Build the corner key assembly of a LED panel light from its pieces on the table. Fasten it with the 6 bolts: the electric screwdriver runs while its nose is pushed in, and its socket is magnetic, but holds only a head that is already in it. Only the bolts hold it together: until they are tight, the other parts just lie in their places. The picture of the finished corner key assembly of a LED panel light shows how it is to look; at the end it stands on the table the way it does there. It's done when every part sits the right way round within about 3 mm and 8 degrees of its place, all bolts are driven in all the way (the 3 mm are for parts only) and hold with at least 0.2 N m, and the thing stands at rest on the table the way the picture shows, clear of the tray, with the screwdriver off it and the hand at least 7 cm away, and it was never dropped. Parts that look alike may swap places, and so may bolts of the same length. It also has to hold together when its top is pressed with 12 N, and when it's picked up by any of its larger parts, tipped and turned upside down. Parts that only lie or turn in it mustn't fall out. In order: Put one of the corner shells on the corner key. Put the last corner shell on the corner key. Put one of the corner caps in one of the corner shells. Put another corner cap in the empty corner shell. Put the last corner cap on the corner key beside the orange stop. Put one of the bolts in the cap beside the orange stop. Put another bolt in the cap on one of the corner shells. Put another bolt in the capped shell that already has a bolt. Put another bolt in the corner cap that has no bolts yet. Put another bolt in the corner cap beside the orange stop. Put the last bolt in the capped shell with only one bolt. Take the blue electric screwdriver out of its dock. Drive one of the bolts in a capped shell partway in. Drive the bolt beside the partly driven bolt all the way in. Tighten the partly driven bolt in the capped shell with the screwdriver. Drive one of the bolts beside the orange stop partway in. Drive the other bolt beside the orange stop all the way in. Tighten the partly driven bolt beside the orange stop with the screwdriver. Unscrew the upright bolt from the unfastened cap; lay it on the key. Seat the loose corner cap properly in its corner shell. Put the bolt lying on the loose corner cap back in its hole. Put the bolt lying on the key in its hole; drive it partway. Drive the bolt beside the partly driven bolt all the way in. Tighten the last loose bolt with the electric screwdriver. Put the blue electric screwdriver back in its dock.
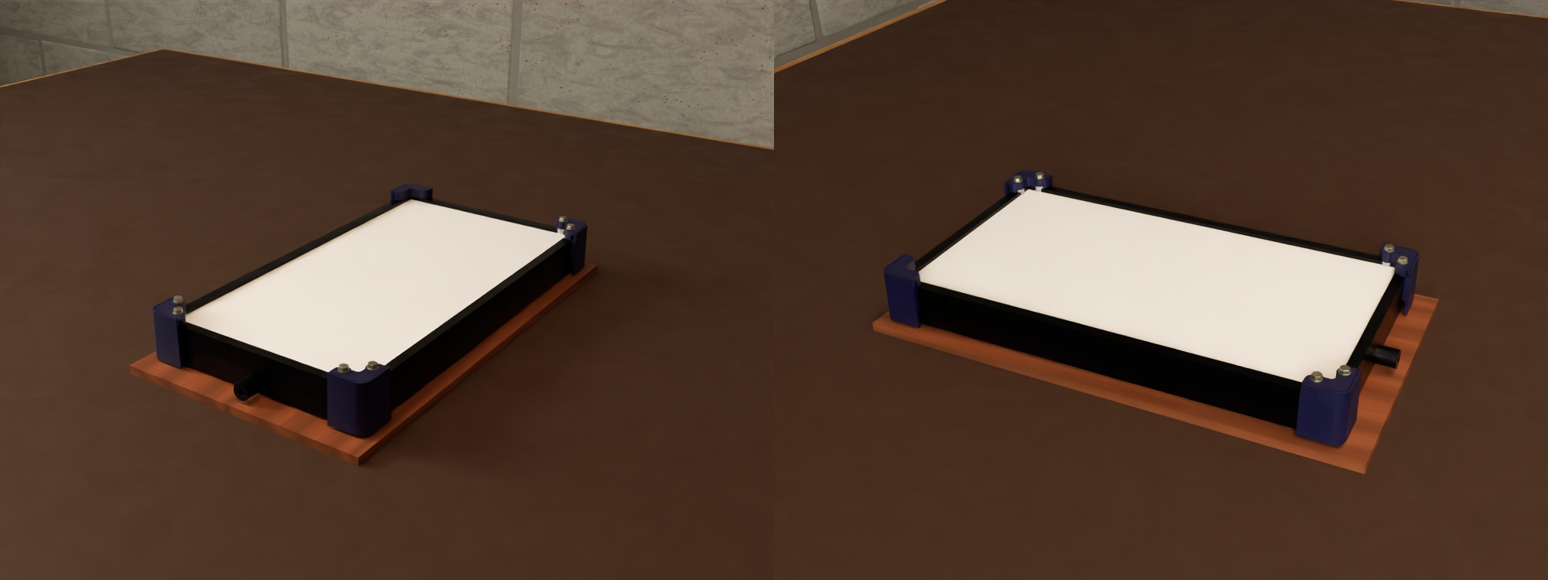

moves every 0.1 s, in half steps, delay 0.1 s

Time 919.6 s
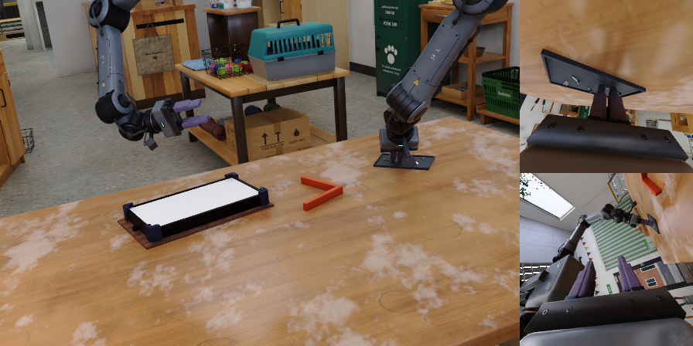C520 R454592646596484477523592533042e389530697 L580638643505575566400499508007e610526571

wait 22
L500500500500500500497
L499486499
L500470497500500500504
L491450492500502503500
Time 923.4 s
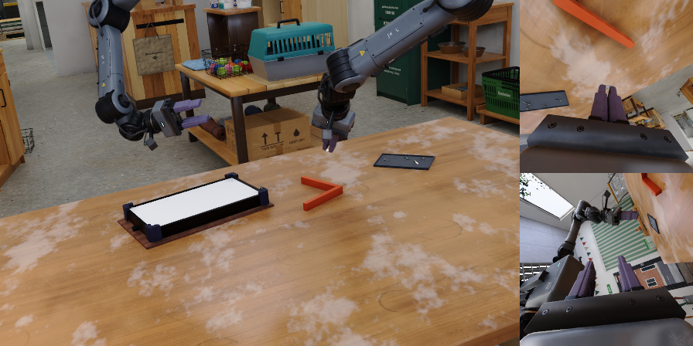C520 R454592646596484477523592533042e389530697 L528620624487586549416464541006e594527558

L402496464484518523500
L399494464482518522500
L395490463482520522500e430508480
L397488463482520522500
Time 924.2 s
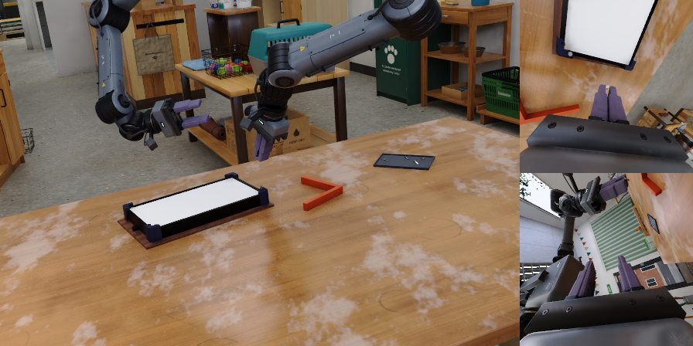C520 R454592646596484477523592533042e389530697 L484617608470590532448456573006e565531553

L396498461479520522500
L399500464479520522500
L399500470478520520500
L402500469478520520500
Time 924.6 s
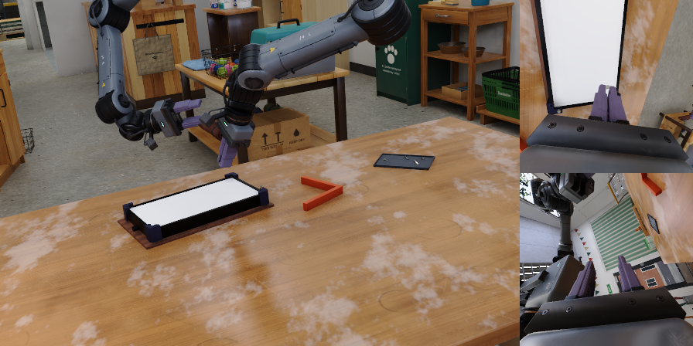C520 R454592646596484477523592533042e389530697 L462617600460589524467462587006e551531553

L402500464478520520500
L404502461478520520500
L404500461478520520500
L406500462476520519500
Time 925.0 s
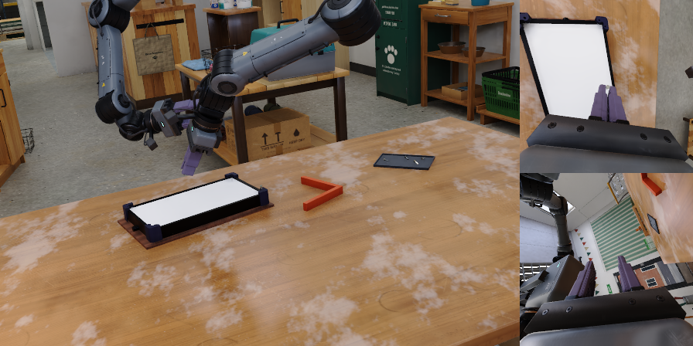C520 R454592646596484477523592533042e389530697 L440617592450585516487474596006e537530555

L404502464475520520500
L406506465475518520500
L412512462476518519500
L433526472482514513500
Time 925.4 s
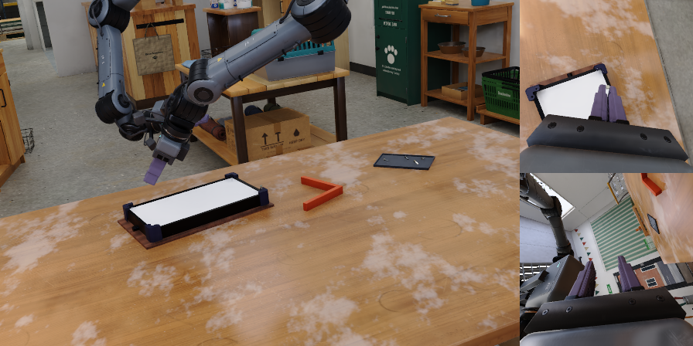C520 R454592646596484477523592533042e389530697 L419618584440579509504492600006e522528560

L460540484490508507500
L484542496496504504500
L499532499
L503520500
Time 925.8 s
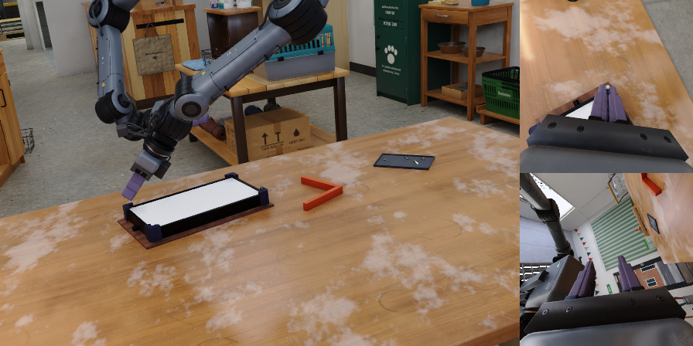C520 R454592646596484477523592533042e389530697 L411626581436576508511499599006e516531568

L504514501
L501510501
hold
hold
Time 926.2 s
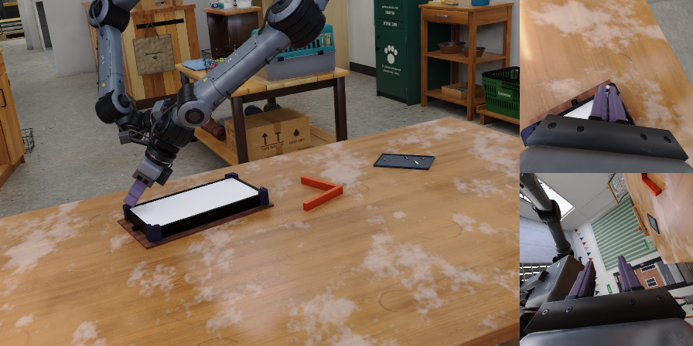C520 R454592646596484477523592533042e389530697 L411629581436577507511499599006e516531569

hold
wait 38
L501502501
L503504503
L501506501
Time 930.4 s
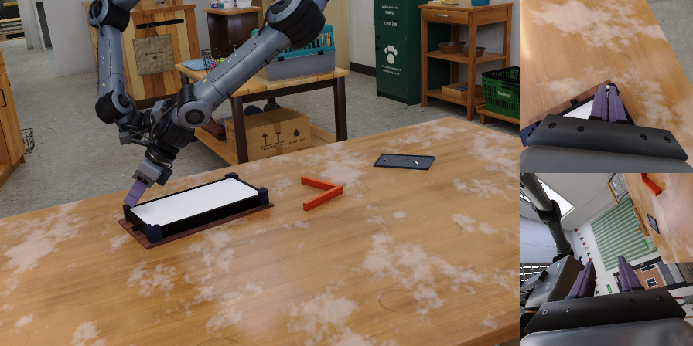C520 R454592646596484477523592533042e389530697 L412629581436577507510499599006e516532569

L500506500
L500506500
L500506500
hold
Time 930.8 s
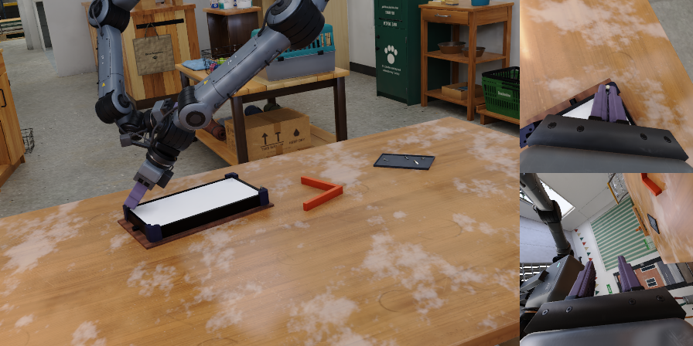C520 R454592646596484477523592533042e389530697 L412630581436577507510499599006e516532570

L501504501
hold
L500504500
hold
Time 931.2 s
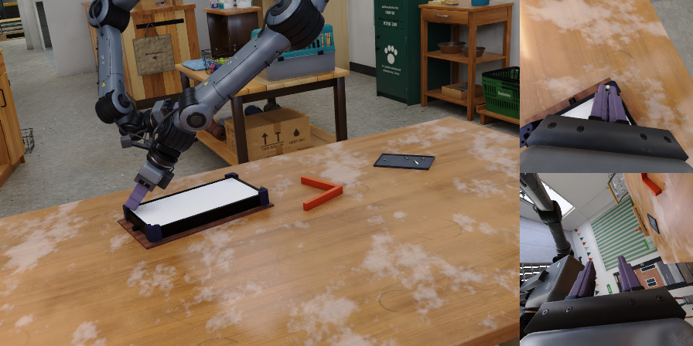C520 R454592646596484477523592533042e389530697 L412631581436577508510499599006e515533571

hold
hold
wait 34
L500500500500500500514
L500500500500500500506
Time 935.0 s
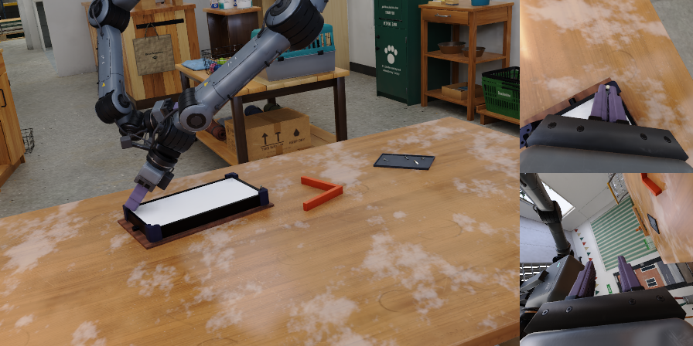C520 R454592646596484477523592533042e389530697 L412631581436577507510499599006e515533571

hold
hold
hold
hold
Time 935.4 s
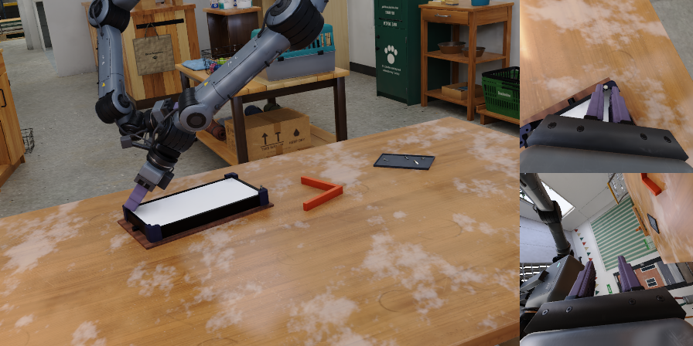C520 R454592646596484477523592533042e389530697 L412631581436577507510499599012e515533571

L500498503
L500488503
L500474500
L499456499
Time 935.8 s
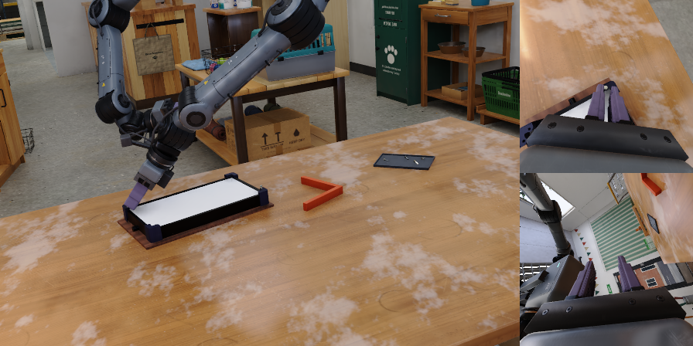C520 R454592646596484477523592533042e389530697 L412628581436577507510499599012e516531568

L497442500
L499436501
L501438501
L503452500
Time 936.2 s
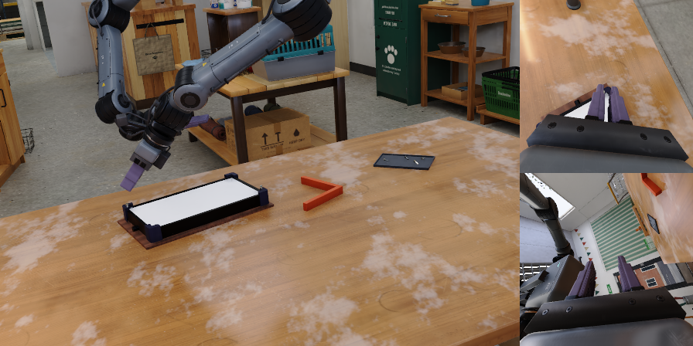C520 R454592646596484477523592533042e389530697 L412617581436577507510499599012e519527562

L501470501
L499484501
hold
hold
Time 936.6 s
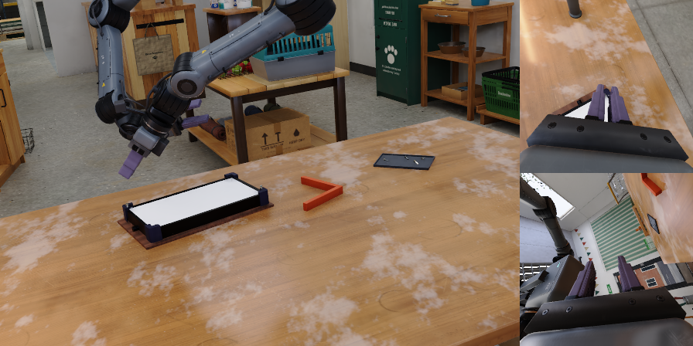C520 R454592646596484477523592533042e389530697 L412611581436577507510499599012e521524558

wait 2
B500500499
B503500490
B507499475
B511498460
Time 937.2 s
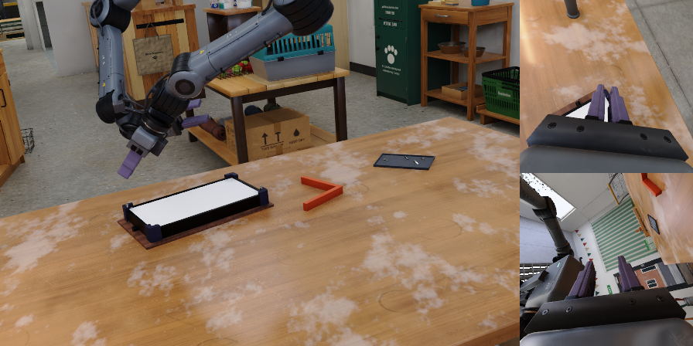C520 R453592647595484474524592532042e389530700 L409611584436577510514499599012e516524557

B515498447
B518498438
B519497433
B518497433
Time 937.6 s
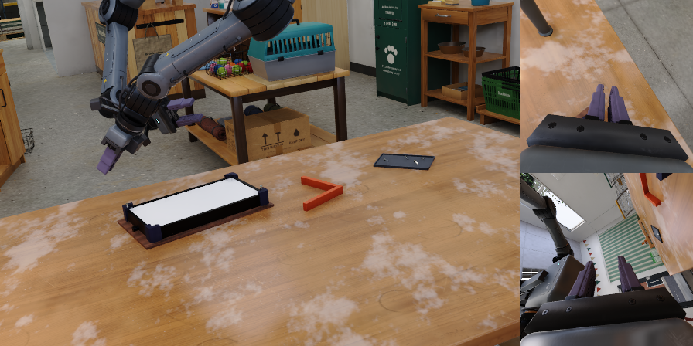C520 R447592652589484457529592527042e394530716 L392611598439577521532499595012e493524552

B517497437
B515498445
B512499457
B508499472
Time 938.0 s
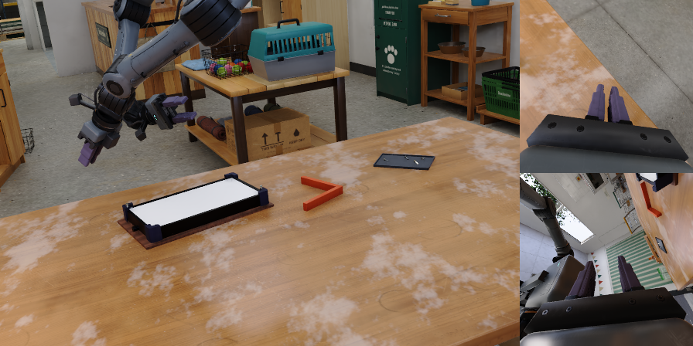C520 R442592659580484442533592522042e401530730 L378611615444577531547499588012e471524552

B503499488
hold
hold
hold
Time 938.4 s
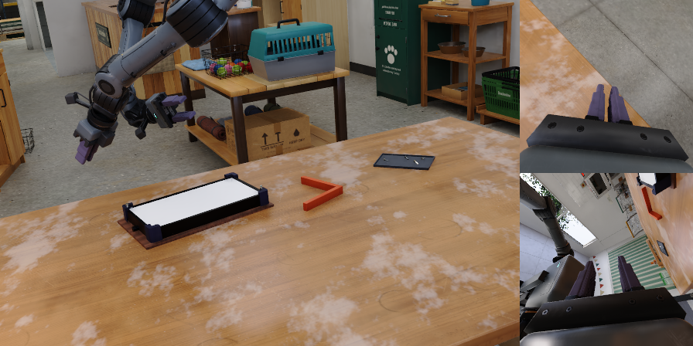C520 R442592660579484441534592521042e402530732 L377611617444577532549499587012e468524552

L499500499
hold
hold
hold
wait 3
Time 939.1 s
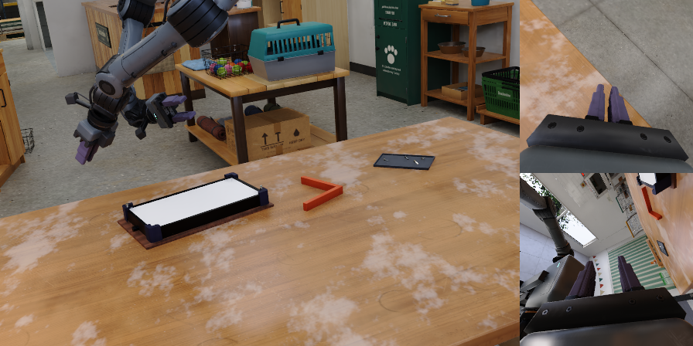C520 R442592659579484441534592521042e402530732 L377611617444577532549499587012e468524552

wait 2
L500500500500500500521
L503500497497504500500
L510502493493510499500
L515504487489518497500
L518504481486524497500
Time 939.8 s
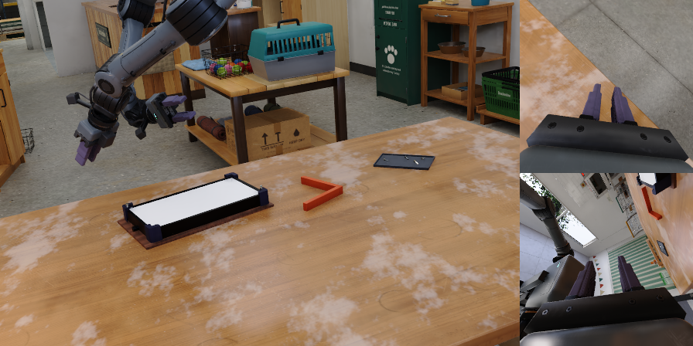C520 R442592659579484441534592521042e402530732 L379611615447579532556503583033e467522551

L522504477483526498500
L525506474482528496500
L526508473483530495500
L525506468483530495500
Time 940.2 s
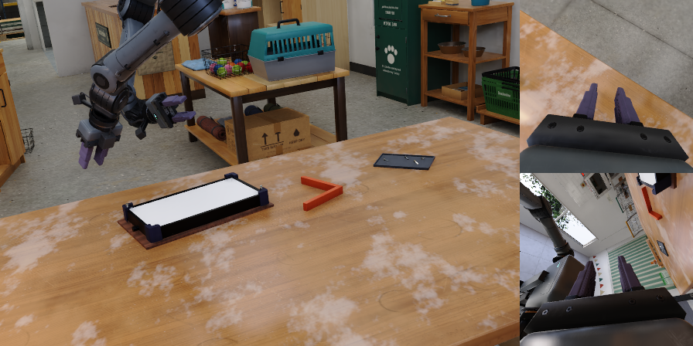C520 R442592660579484441534592521042e402530732 L384612609457584532572511568033e465516548

L525506471480530495500
L526506475480530495500
L525506477481530493500
L526506473483530492500
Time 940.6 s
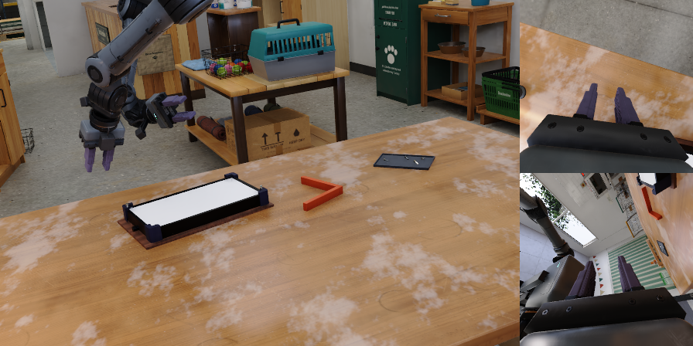C520 R442592660579484441534592521042e402530732 L390614603467590528586517548033e463511547

L526506473483530492500
L528504474483530492500
L529504475483530492500
L528504471481530490500
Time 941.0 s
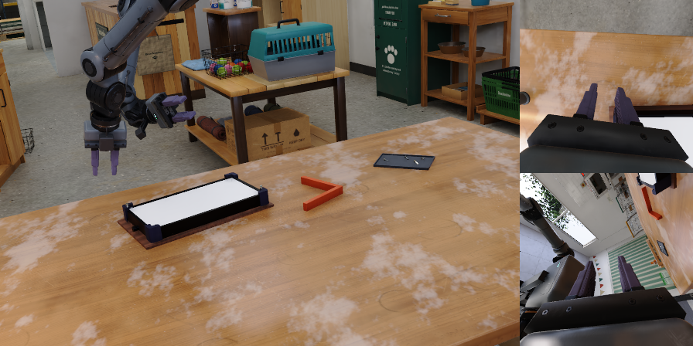C520 R442592660579484441534592521042e402530732 L396615597478595522596516524033e460505548

L528504471483530489500
L526506470483530489500
L528506465483530489500
L530508463483528489500
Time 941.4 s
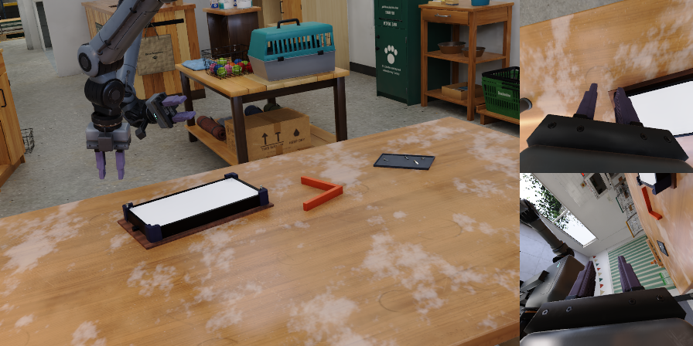C520 R442592660579484441534592521042e402530732 L402616590490599513600510499033e457500550

L529514464484528488500
L529522467484528488500
L522538477487520490500
L512552487493510493500
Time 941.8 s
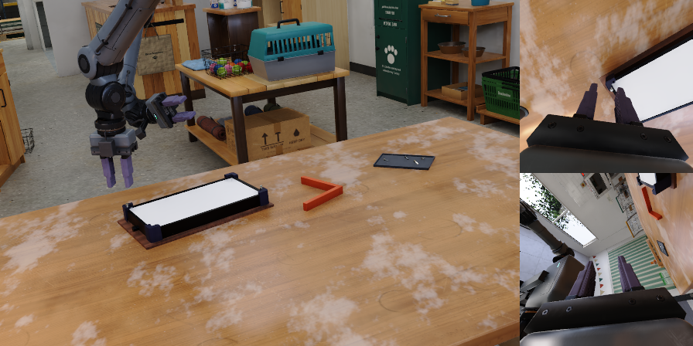C520 R442592659579484441534592521042e402530732 L408621582500600503598500480033e454501554

L506546497497506497500
L501530499
L500518500500500500500
L501512499
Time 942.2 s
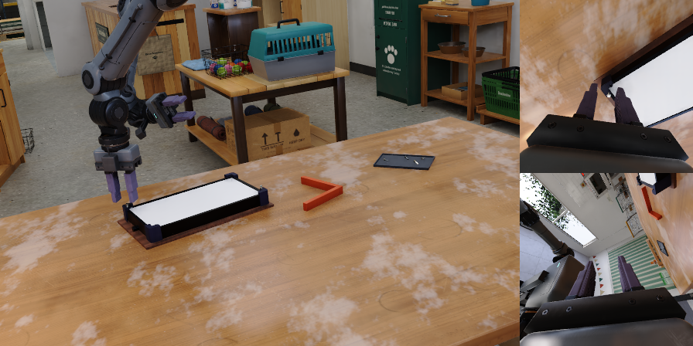C520 R442592659579484441534592521042e402530732 L409629582502600501597498477033e454506559

L501506501
L500502500
hold
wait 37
L501506501
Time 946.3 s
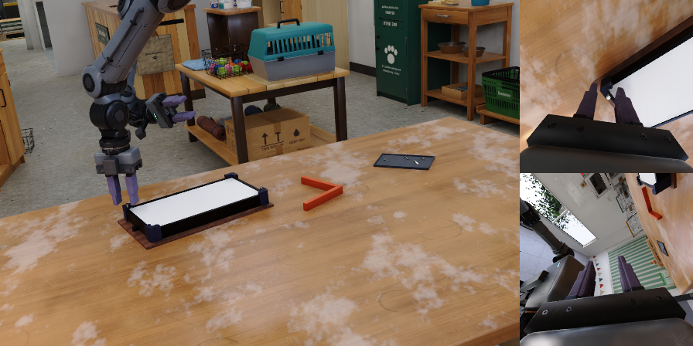C520 R442592659579484441534592521042e402530732 L409629582502600501597498477033e454507559

L503512503
L506510506
L506506506
L503504500
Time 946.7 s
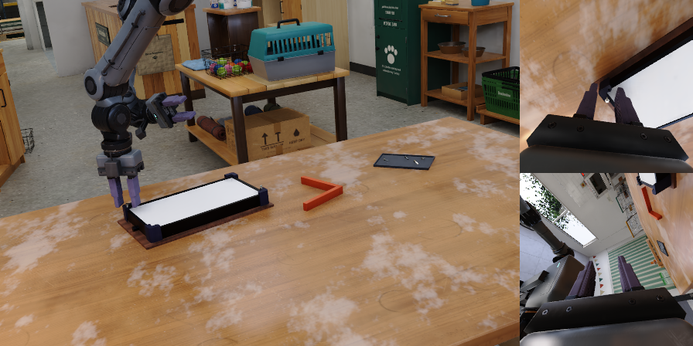C520 R442592660579484441534592521042e402530732 L410631583502600501597498477033e455508560

L501502496
L501500496
L503500497
hold
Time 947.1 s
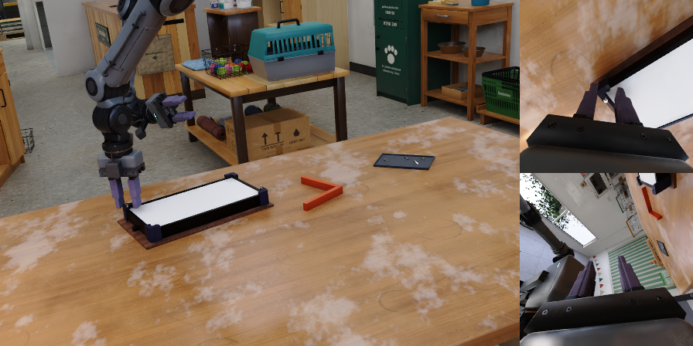C520 R442592659579484441534592521042e402530732 L410632582502600502597498477033e455508559

hold
L497498500
L492498500500500500497
L490498502
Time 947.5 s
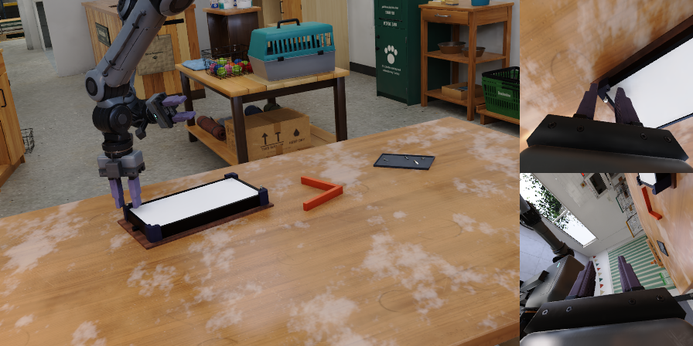C520 R442592659579484441534592521042e402530732 L409631582502600501597499477033e455508560

hold
hold
hold
L500500500500500500497
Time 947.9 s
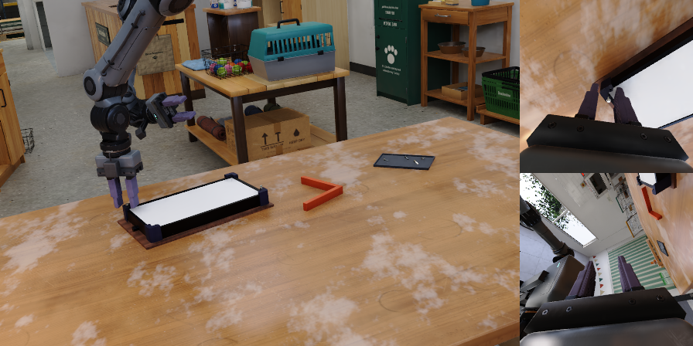C520 R442592659579484441534592521042e402530732 L409631582502600502597499477030e454508560

hold
L500500500500500500497
hold
L500500500500500500497
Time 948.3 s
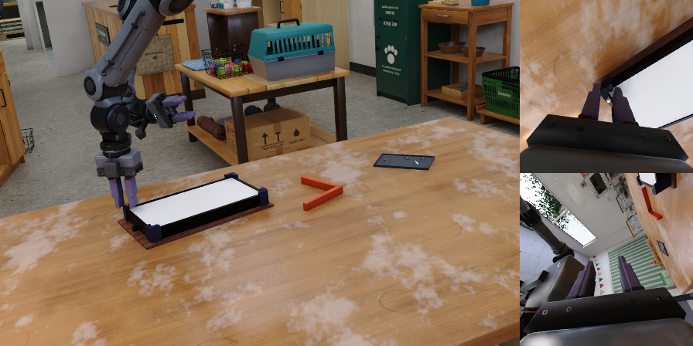C520 R442592659579484441534592521042e402530732 L409631582502600502597499477024e454508560

hold
L500500500500500500497
hold
L500500500500500500497
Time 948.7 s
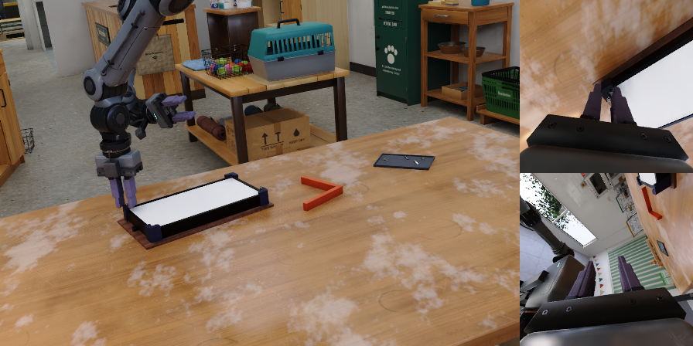C520 R442592659579484441534592521042e402530732 L409631582502600502597499477021e454508560

hold
hold
hold
hold
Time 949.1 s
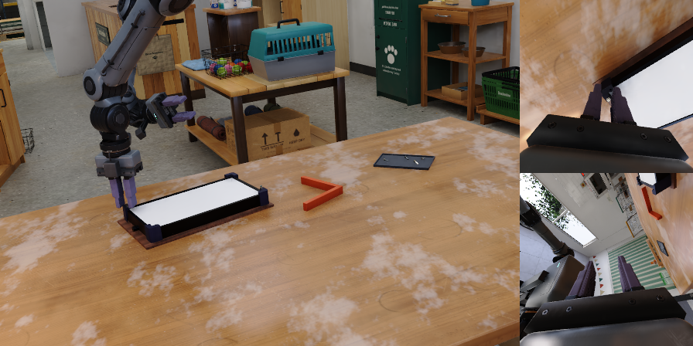C520 R442592659579484441534592521042e402530732 L409631582502600502597499477021e454508560

hold
hold
hold
hold
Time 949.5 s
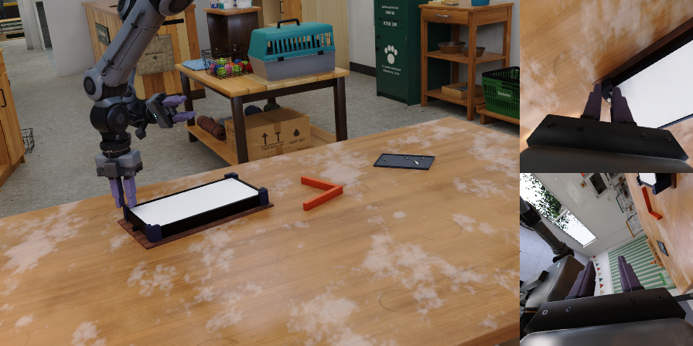C520 R442592659579484441534592521042e402530732 L409631582502600502597499477021e454508560

hold
hold
hold
hold
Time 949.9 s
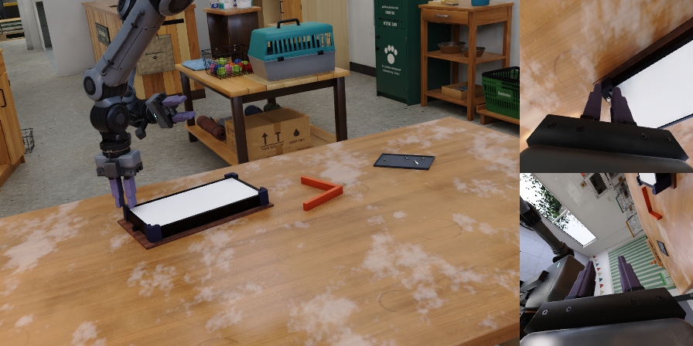C520 R442592659579484441534592521042e402530732 L409631582502600502597499477021e454508560

hold
hold
hold
hold
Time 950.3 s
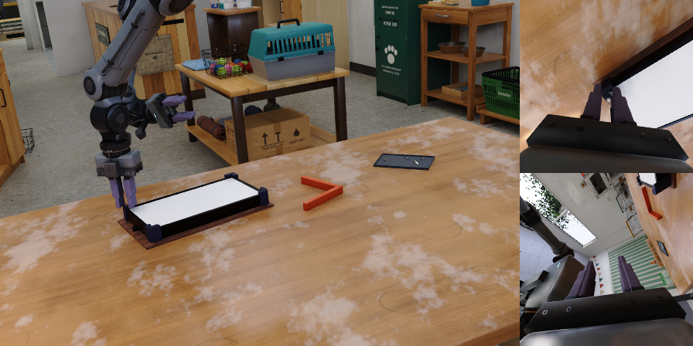C520 R442592659579484441534592521042e402530732 L409631582502600502597499477021e454508560

hold
hold
hold
hold
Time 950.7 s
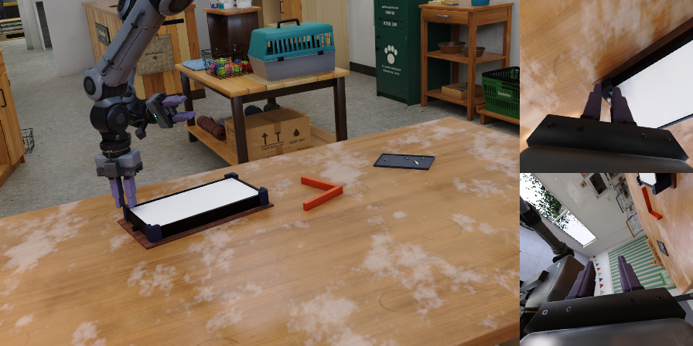C520 R442592659579484441534592521042e402530732 L409631582502600502597499477021e454508560

hold
hold
hold
hold
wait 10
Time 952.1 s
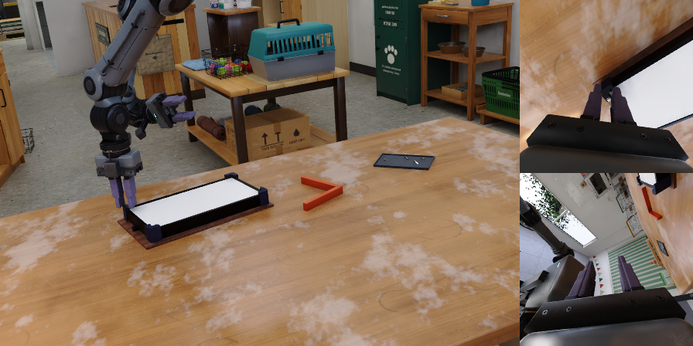C520 R442592659579484441534592521042e402530732 L409631582502600502597499477021e454508560

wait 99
L501500501500500500507
hold
hold
hold
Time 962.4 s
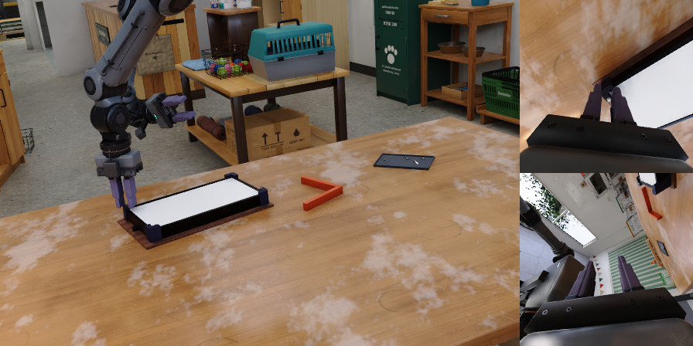C520 R442592659579484441534592521042e402530732 L409631582502600501597499477025e454508560

R503500500500500500497
R516502498501498501500 L500488497
R532506498504498501500 L501474496500498500500
R558512495507498501500 L507460493500492500500
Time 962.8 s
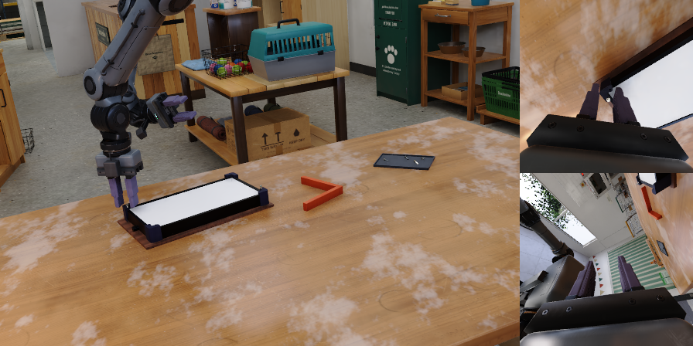C520 R444592659580485441533592522042e404530733 L409629582502600502597499477028e454506558

R580518491510496504497 L517452488500486497500
R596520490513498504500 L529460481500478497500
R602522489514500503497 L538474472500472497500
R606522491516502504500 L543484469500470497500
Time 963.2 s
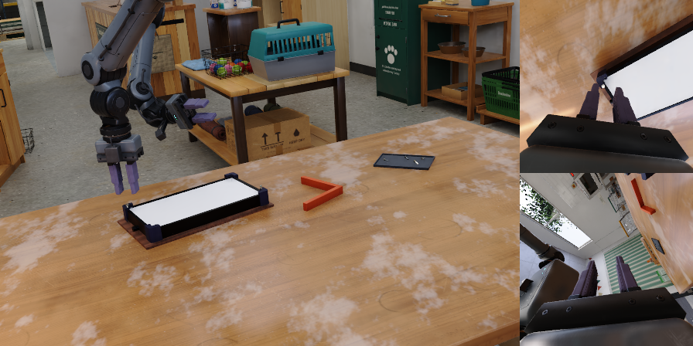C520 R462596657581492442531590530033e413534739 L413620579502600502600498491028e457500548

R603520491517504505497 L543488469498468496500
R597518491520506502500 L539486471500468497500
R593518487521508501497 L536484471500468497500
R596520484523510502500 L536486468500468497500
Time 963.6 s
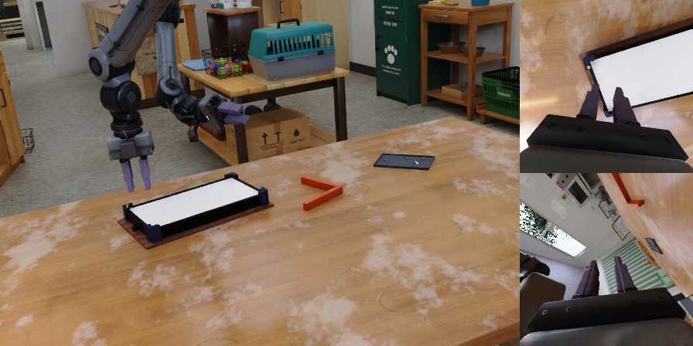C520 R485601655579501439531586541027e425537744 L423617573504600502599496515028e464498539

R597524482524512501497 L536488471500470497500
R600526485527512501500 L539488471500470497500
R604526487528514499497 L539486471500468497500
R600524485530516498500 L539486471500468497500
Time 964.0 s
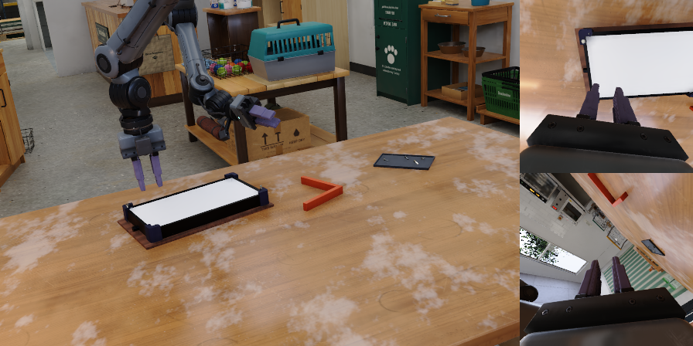C520 R507606651573514433535577554021e440540747 L431614566505600503592494538028e472497530

R597522485532516498497 L542488471499468499500
R590520490532516498500 L542490471499468499500
R589520494532518498497 L539490471499468499500
R585520495534516496500 L538492472500470500500
